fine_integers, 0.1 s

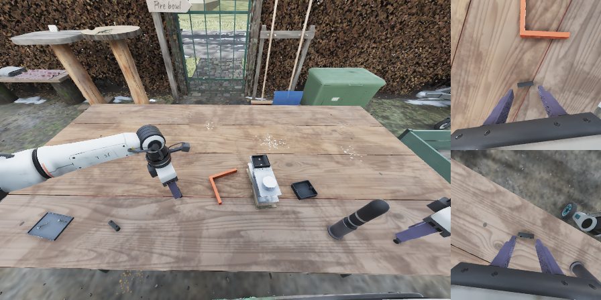R 268 -602 49, 0 0 -100, -28 96 0, 53. L 470 183 52, 0 0 -100, -87 -49 0, 66. Base. Head -3 46. Camera 150 -4 589, 69 -4 -72, -5 -100 0
26807,-60202,4915,-4442,31091,-8,5332,47032,18297,5186,-27073,15903,19,6650,0,0,0,-509,8044

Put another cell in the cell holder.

27006,-60212,3815,-4439,31086,-19,3402,47040,18295,5182,-27073,15903,24,6650,0,1,0,-484,8053
